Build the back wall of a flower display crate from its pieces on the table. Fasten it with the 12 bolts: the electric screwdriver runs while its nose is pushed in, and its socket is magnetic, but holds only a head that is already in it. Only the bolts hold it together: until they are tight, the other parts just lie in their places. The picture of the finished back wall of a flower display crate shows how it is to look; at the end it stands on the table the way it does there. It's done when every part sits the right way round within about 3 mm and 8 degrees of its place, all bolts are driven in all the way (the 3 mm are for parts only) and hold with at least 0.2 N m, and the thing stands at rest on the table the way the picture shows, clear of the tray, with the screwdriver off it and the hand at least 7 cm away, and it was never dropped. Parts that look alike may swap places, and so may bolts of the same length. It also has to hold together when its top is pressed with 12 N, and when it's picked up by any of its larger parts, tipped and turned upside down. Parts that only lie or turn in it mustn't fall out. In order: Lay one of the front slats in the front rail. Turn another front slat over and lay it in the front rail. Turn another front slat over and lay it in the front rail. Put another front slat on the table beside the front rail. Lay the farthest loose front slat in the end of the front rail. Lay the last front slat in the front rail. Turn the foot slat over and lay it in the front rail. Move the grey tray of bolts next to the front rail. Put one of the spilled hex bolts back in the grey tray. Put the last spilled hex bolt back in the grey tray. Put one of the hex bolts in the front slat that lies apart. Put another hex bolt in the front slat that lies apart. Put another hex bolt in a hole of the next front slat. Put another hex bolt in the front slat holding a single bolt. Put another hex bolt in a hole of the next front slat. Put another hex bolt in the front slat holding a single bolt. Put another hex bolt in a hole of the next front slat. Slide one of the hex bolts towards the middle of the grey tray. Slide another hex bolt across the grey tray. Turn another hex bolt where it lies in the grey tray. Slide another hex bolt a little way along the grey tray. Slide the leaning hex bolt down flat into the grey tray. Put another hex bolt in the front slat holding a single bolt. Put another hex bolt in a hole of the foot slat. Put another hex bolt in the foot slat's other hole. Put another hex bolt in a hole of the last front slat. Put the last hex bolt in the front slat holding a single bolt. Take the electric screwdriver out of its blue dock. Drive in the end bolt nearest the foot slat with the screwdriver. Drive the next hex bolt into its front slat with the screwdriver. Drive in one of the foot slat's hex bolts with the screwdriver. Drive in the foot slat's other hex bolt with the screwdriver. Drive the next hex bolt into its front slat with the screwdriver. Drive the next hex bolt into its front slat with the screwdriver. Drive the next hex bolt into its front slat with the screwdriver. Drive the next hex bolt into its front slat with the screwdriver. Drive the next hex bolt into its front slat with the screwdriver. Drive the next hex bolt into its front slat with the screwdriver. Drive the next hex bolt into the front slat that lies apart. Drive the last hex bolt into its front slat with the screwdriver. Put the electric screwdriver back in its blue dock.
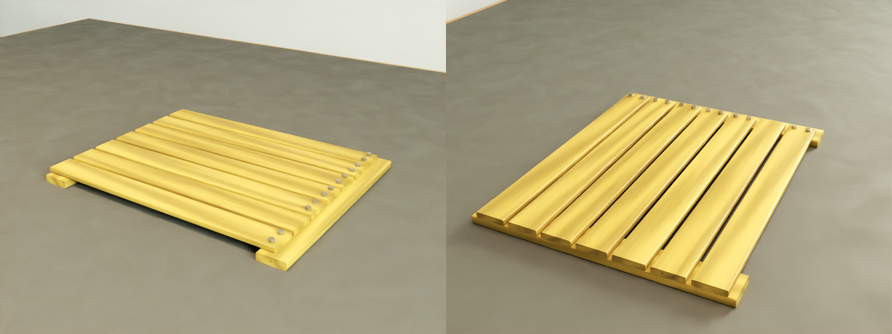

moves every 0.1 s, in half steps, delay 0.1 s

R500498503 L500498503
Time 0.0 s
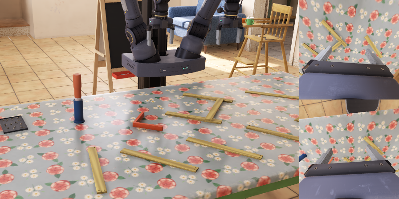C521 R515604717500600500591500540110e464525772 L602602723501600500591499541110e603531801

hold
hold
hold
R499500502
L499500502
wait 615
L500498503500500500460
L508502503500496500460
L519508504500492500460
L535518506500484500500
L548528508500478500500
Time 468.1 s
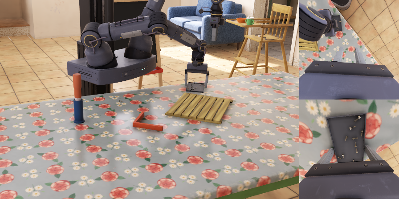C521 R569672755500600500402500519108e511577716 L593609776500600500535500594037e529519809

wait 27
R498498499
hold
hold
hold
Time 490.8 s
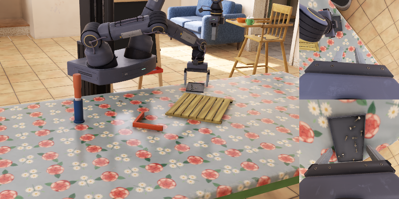C521 R569669754499600500402499519110e510576716 L593607776500600500537500593037e528519810

R487448461500520500500 L459466475500536500494
R479442440500528500500 L443466463500548500500
R474440424500536500500 L425470453500560500500
R470442416500542500500 L416474446500568500504
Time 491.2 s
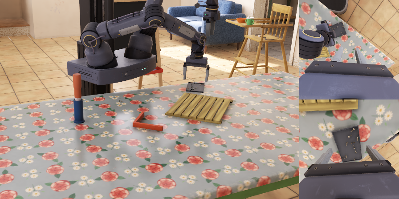C521 R566659745500600500406500535110e506567710 L584601770500600500561500579040e524518813

R467442414500544500500 L415474447500570500500
R466440411500546500500 L415476447500572500500
R467444409500544500500 L416480446500570500500
R469448408500544500500e449462451 L415486443500570500500
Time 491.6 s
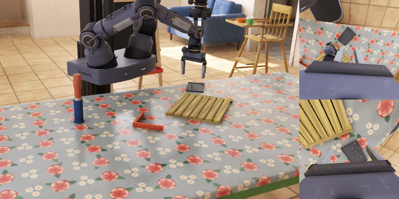C521 R559647727500600500422500563110e497555698 L566596758500600500592500538034e519517818

R465450410499544502500 L411496445500568500500
R458450415499544502500 L409508445499564502500
R449452418500544500500 L409520445499560502500
R439458421500542500500 L413528443500556500500
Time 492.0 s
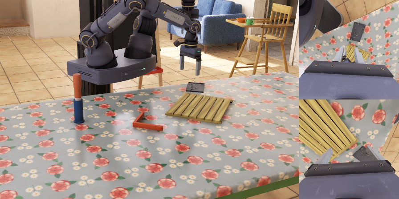C521 R552637708500600500446500584110e485546689 L548596747500600500600500491034e519516817

R435460420500542500500 L412536441500556500500
R435464423500540500500 L415540443500556500500
R436464421502540501500 L414540445499556502500
R436462418500540503500 L415538447499556502500
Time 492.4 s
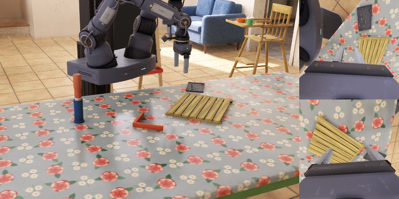C521 R539629691501600500474500596110e470537684 L531604734500600500587500451034e520516808

R436460418499540502500 L413536446499556502500
R435458420500540500500 L412538448500556500500
R432460420500540500500e433482493 L412542448500556500500
R428464422499540502500 L415546450499556502500
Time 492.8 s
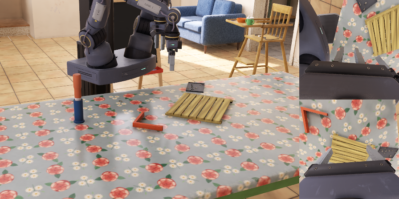C521 R525620674501600501503499600110e455531682 L513613723500600501560501420034e521517793

R429472431499542502500 L424554454497556500500
R425474433500546500500 L428564457497556500500e485524412
R415478433500548500500 L431572459500556500500
R410480437500548500500 L436572463500554500500
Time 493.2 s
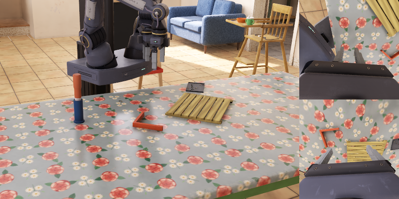C521 R510615659501600501535499594110e442527682 L497625713500600501523501403034e519521776

R408486440499550502500 L438574462499554502500
R404488445499552502500 L438574459497554500500
R405488447500552500500 L439578455497554500500
R408484453500548500500 L439578455499554502500
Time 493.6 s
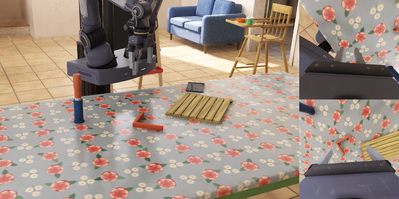C521 R490612646501600500566499575110e431524686 L483641704500600501484501401034e515530757

R420486456499542502500 L439578458500554500500
R438490467499534502500 L444572464497550500500
R457492478500524500500 L455564474497540500500
R472494487500516500500 L464556481499532502500
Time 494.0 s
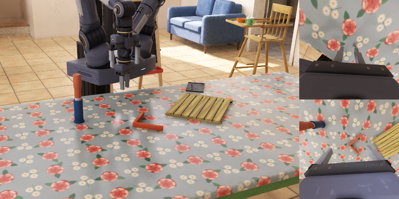C521 R475610637501600500585500553110e424522689 L471657695500600501449501414034e509544740

R488496493 L475544487500520500500
L489532492498510499500
L495522496497504500500
L497512500
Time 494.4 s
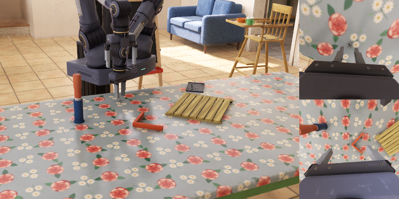C521 R472609636501600500587499549110e423522690 L467666692500600501438501422034e505553734

L499504502500500500500
hold
hold
L500498503
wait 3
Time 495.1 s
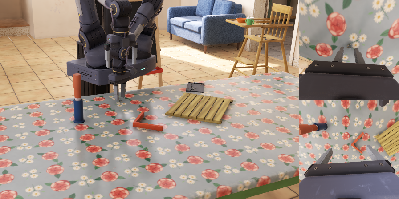C521 R472609636501600500587500549110e423522690 L467667692500600501437501422034e505554733

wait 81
L500500503500500500488
L498504503498498499500
L495508506497496500500
L495510506497494500500
L498510506
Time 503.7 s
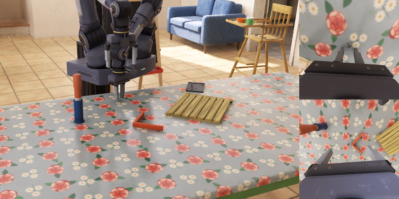C521 R472609636501600500587499549110e423522690 L466669693500600500439500421023e504554733

L499512504
L500512503
L500510503
L499506504
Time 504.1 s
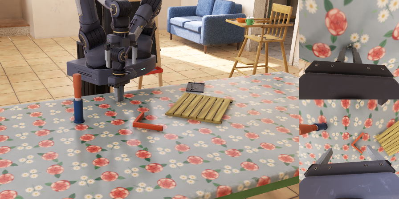C521 R472609636501600500587500549110e423522690 L466671693500600500440500420022e503555732

L498504503
L500498503
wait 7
L499500502500500500491
hold
hold
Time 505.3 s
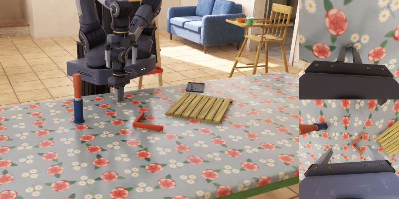C521 R472609636501600500587500549110e423522690 L466672693500600500440500420021e503556732

hold
hold
L499494504
L500490503500498500496
L500484503
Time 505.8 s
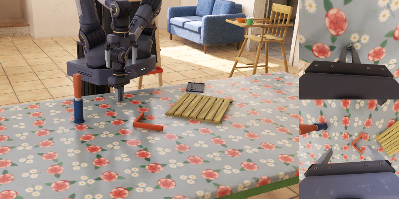C521 R472609636501600500587499549110e423522690 L466671693500600500440500420016e503555732

L500482503500500500500
L500484503
hold
hold
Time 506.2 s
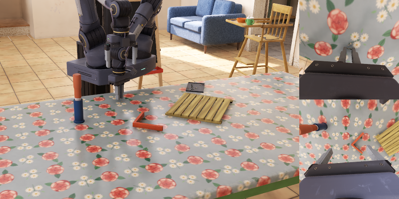C521 R472609636501600500587500549110e423522690 L466668693500600500440500420016e504553733

hold
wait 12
L500496503
L505492504500498500500
L514484508500492500500
